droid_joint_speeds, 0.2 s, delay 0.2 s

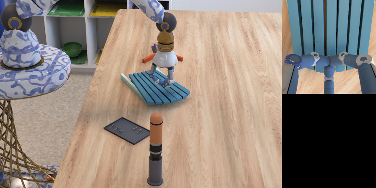R joints -10 50 -12 85 13 46 -6, 595 26 68, 0 1 -100, 100 0 0, 0, tips 0 -8 133, 7 4 132, -7 4 133. Torso joints 529. Base. Camera 632 -1567 903, -7 87 -48, 100 8 0

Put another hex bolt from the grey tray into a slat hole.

[0.13, -0.02, 0.02, 0.09, 0.03, -0.09, -0.11, 1.00, 0.000, 0.000, 0.000, 0.000, 0.000, 0.000, 0.000, 0.000, 0.000, 0.000, 0.000, 0.000, 0.00]
